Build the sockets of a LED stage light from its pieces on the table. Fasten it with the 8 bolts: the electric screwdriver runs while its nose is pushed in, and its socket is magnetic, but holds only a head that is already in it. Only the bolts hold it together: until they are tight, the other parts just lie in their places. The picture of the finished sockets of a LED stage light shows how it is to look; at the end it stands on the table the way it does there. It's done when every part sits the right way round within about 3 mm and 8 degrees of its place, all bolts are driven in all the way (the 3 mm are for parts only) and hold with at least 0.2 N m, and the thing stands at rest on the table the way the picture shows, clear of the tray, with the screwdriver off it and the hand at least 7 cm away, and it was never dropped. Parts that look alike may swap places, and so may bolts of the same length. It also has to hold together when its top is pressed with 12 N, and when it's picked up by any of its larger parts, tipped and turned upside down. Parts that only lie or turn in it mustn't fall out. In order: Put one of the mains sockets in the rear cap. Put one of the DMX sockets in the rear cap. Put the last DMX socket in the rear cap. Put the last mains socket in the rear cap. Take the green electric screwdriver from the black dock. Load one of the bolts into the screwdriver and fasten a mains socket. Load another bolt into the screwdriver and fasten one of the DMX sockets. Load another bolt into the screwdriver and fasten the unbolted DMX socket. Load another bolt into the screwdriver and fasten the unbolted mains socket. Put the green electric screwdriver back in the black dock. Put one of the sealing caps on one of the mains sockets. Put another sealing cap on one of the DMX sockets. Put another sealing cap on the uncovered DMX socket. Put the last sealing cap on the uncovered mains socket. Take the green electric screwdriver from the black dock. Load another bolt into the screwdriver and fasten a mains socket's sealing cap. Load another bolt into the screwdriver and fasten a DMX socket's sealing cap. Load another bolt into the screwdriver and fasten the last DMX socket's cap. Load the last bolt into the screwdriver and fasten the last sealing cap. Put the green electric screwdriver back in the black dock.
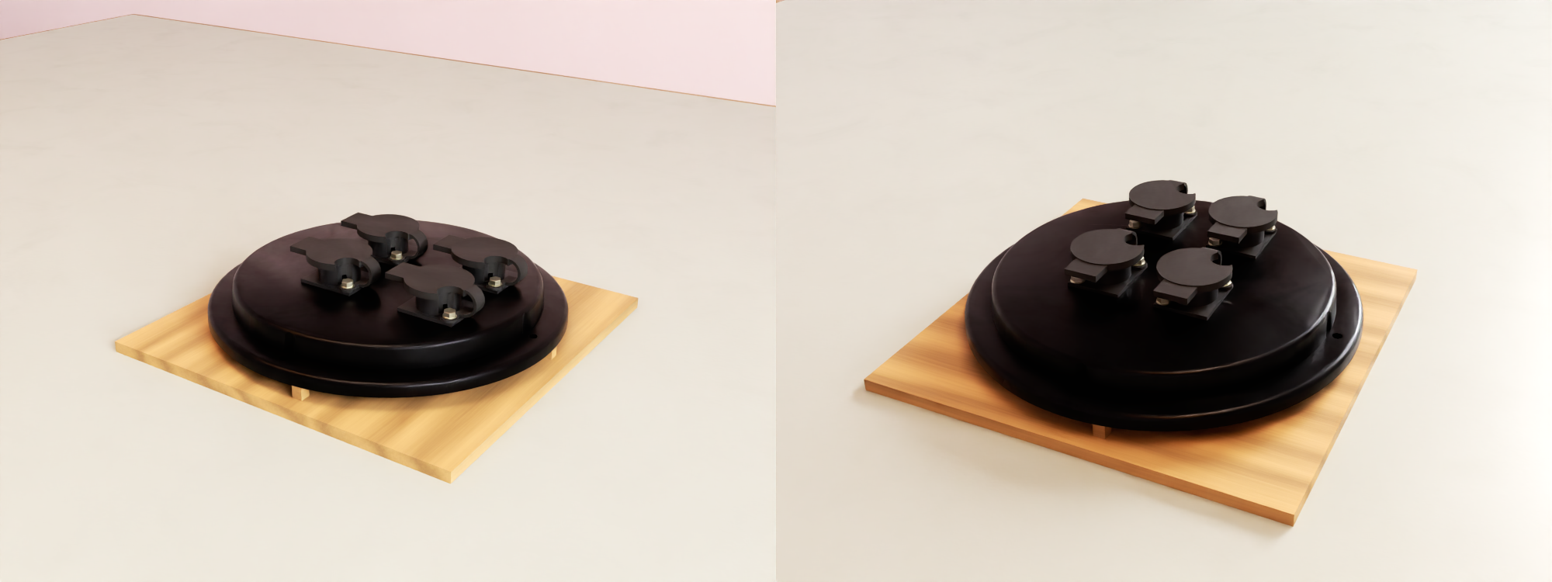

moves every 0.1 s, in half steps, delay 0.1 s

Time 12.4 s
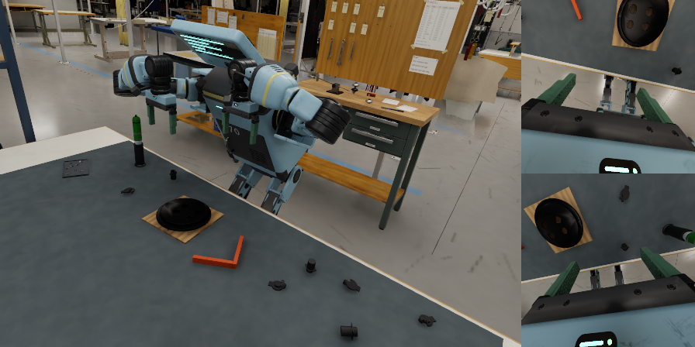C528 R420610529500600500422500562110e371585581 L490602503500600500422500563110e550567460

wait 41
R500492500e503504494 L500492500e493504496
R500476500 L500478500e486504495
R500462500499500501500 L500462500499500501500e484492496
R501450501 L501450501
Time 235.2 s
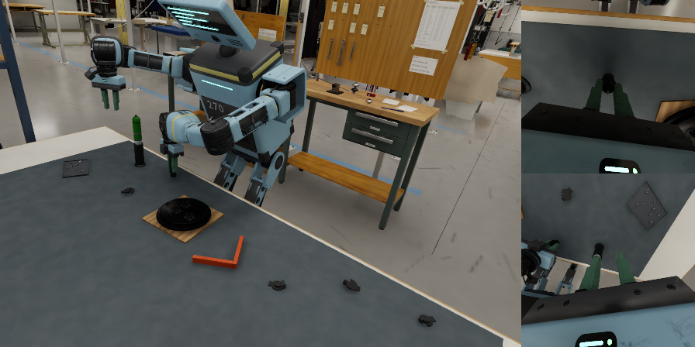C528 R361608564500600500401500514029e345570638 L421664555501600500566499425021e472599499

L501448501
L501450501
L500456500
L499468499
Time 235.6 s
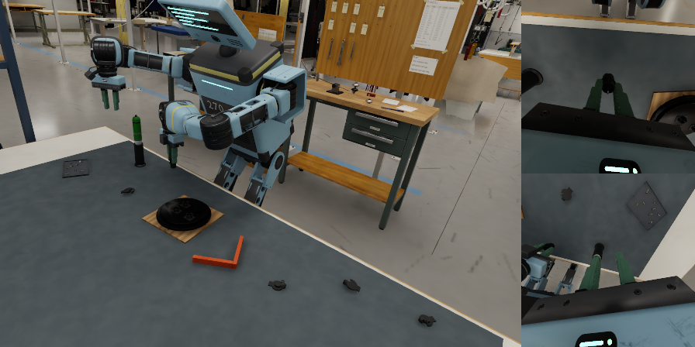C528 R361608564500600500401500514029e345570638 L421653555501600500566499425021e472594497

L499480499
hold
hold
hold
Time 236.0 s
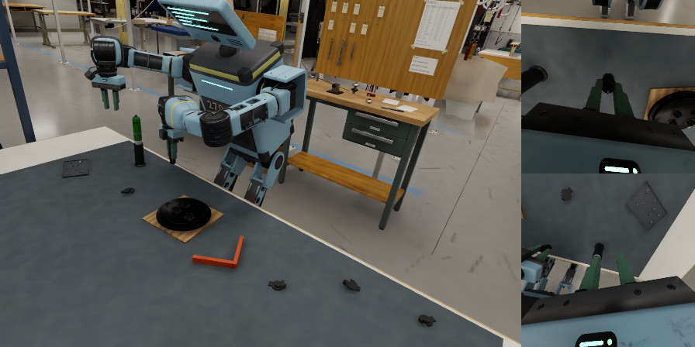C528 R361608564500600500401500514029e345570638 L421650555501600500566499425021e472593497

hold
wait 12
L504500493501496501500
L509498484501492501500
L518496465501486501500
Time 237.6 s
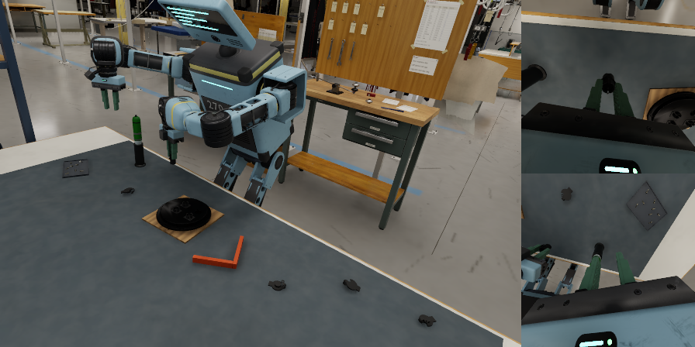C528 R361608564500600500401500514029e345570638 L422650553500600500569500427021e473593495

L527496446503480500500
L538496432503472500500
L546498423504468501500
L551498414506466500500e591494448
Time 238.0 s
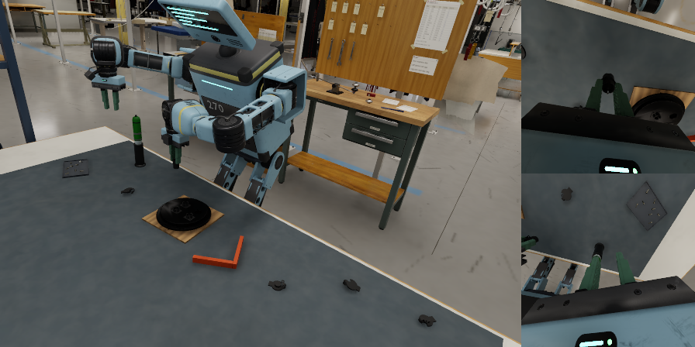C528 R361608564500600500401500514029e345570638 L430649539499600502582503442021e488593485

L553498413506464500500
L551498414506464500500
L550500416506464497500
L547502416506464497500
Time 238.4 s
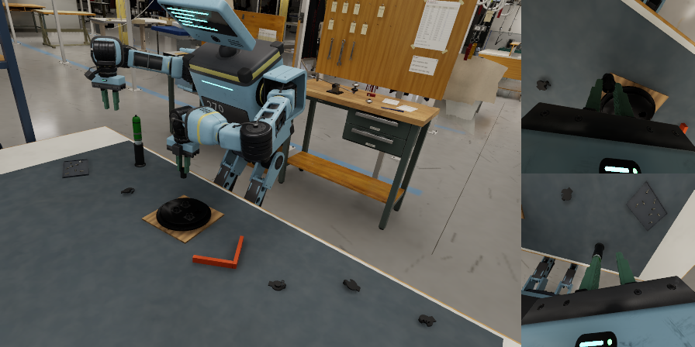C528 R361608564500600500401500514029e345570638 L441649519498600507594504467021e509592477

L544502416504464498500
L544500413506464500500
L545500409506464497500e580486495
L544500413506466497500
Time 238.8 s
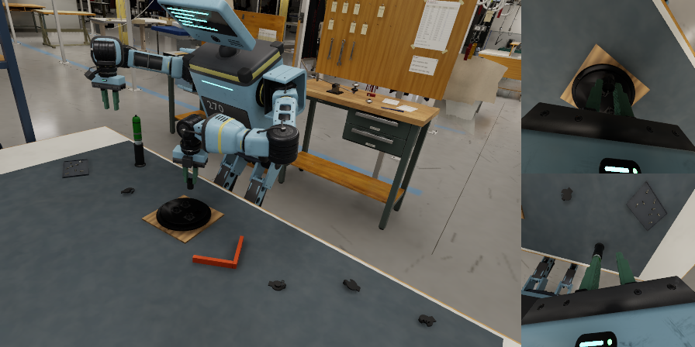C528 R361608564500600500401500514029e345570638 L452649500497599510600504495021e528591475

L540502423504470498500
L536512440504476498500
L528522458501482499500
L514530475501490499500
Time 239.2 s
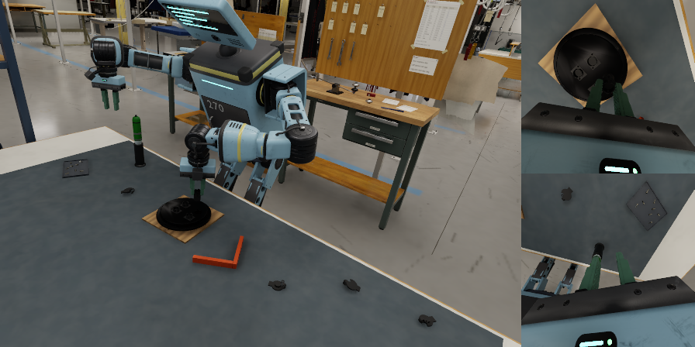C528 R361608564500600500401500514029e345569638 L459652487496599513599502514021e538591475

L507534490
L503530497
L501520499
L500510500
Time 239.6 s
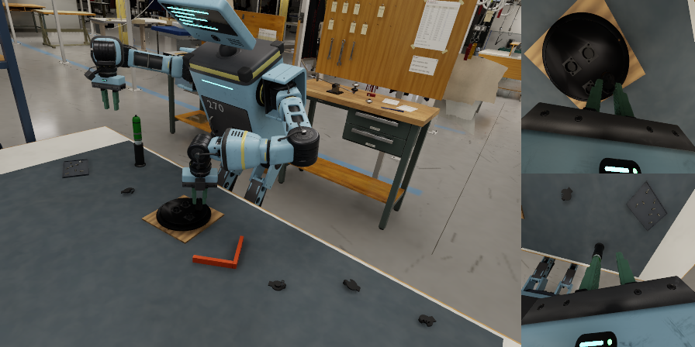C528 R361608564500600500401500514029e345569638 L460658485496599513599502515021e539593476

hold
hold
L500500500500498500500
hold
hold
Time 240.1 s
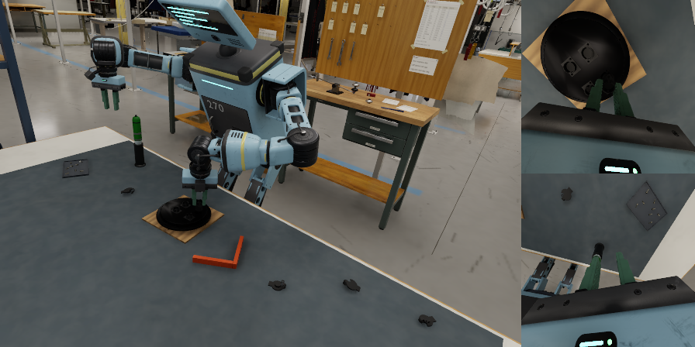C528 R361608564500600500401500514029e345569638 L460658485496599513599502516021e539594476

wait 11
L497504500
L494508500
L494510500499500501500
L497510500
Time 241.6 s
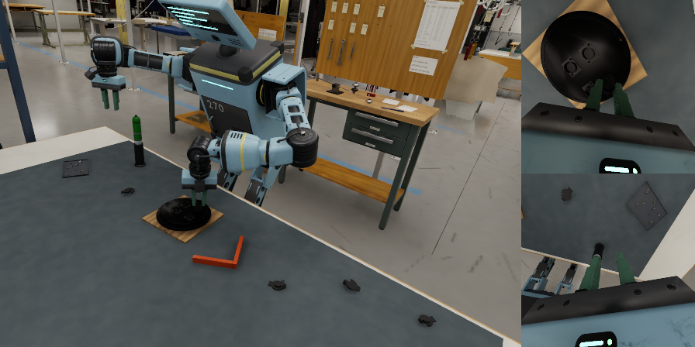C528 R361608564500600500401500514029e345569638 L459659485496599513599502516021e538594476

L501508501
L501506499
hold
L501502499
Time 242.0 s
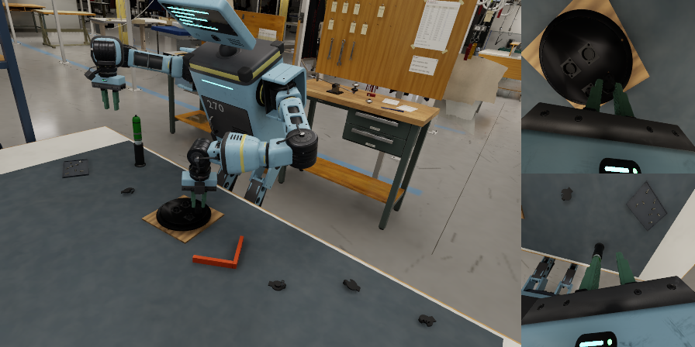C528 R361608564500600500401500514029e345569638 L459661485495599513599503516021e538595476

L503500497
L501500496
L501500496
L501500496
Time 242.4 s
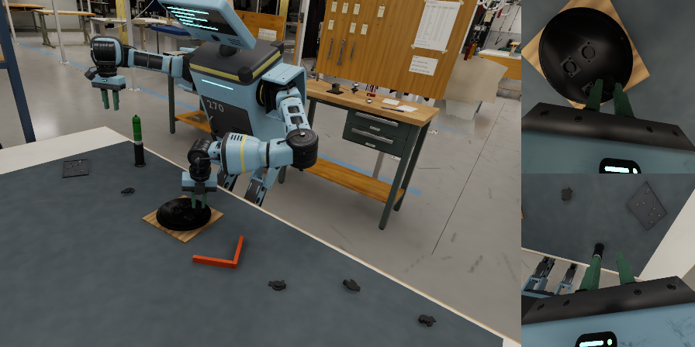C528 R361608564500600500401500514029e345569638 L460661484495599513599503516021e539595476

L503502497496500499500
L503502497491498498500
L501504499490498496500e491492495
L501504499488500495500
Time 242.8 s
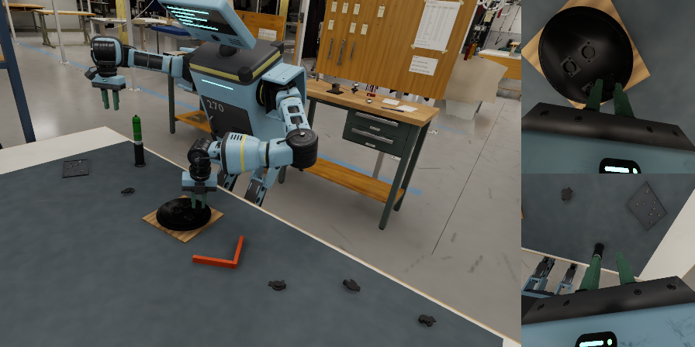C528 R361608564500600500401500514029e345570638 L460661485496599510599503517021e538594476

L501504499488500495500
L500506500490500496500
L500510500490500496500
L499510501493500496500
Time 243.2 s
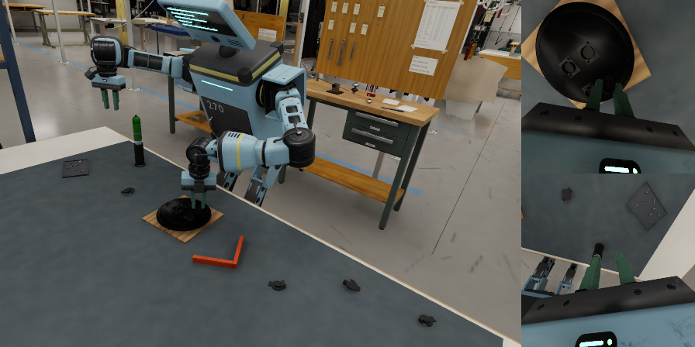C528 R361608564500600500401500514029e345570638 L459662485498600503599501516021e536594476

L499510501
L499512501
L499512501
L500512500
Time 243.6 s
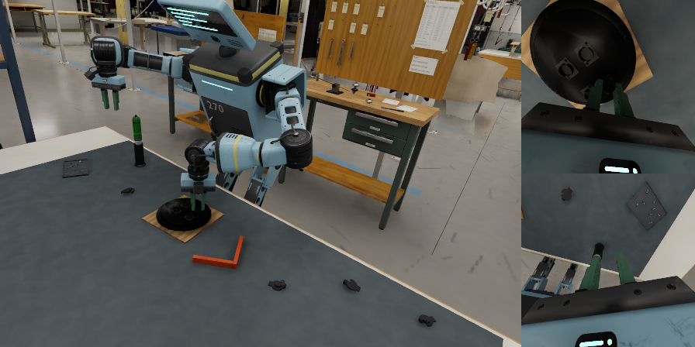C528 R361608564500600500401500514029e345570638 L459665485500600500599500516021e535595476

L500512500
L500510500
L500508500
hold
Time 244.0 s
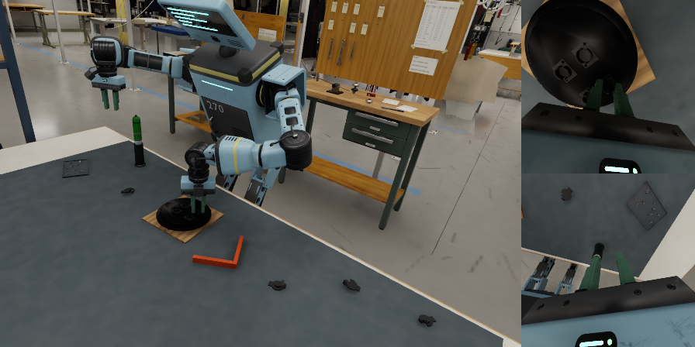C528 R361608564500600500401500514029e345570638 L459667485500600500599500516021e534596476

hold
hold
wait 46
L500506500500500500514
L500506500500500500508
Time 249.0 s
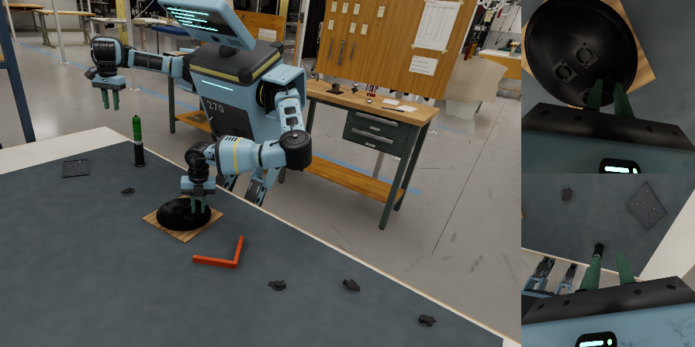C528 R361608564500600500401500514029e345570638 L459667485500600500599500516022e534596476

hold
hold
L501504501
L503500500
L503494500
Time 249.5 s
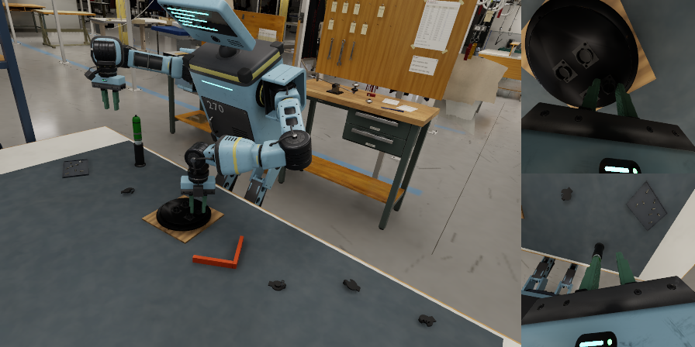C528 R361608564500600500401500514029e345570638 L459667485500600500599500516029e534596476

L500478500
L499462499500498500500
L501448499500492500500
L503438497500484500500
